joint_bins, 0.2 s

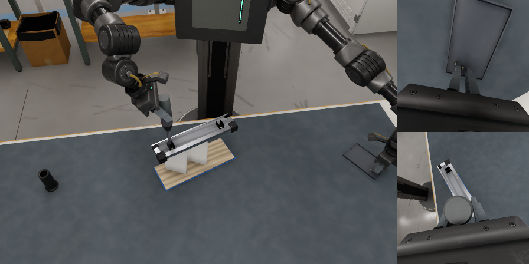R joints 113 22 -107 67 -68 49 41, 614 -130 350, -12 51 -85, 97 26 2, 37. L joints 57 45 -3 16 -72 -63 75, 524 657 21, 0 0 -100, -70 71 0, 12. Torso joints 722. Base. Camera 1267 30 1099, -62 -6 -78, -10 99 1

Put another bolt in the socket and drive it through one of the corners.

128 128 130 130 128 127 130 63 128 128 128 129 127 128 129 28 128 128 128 128
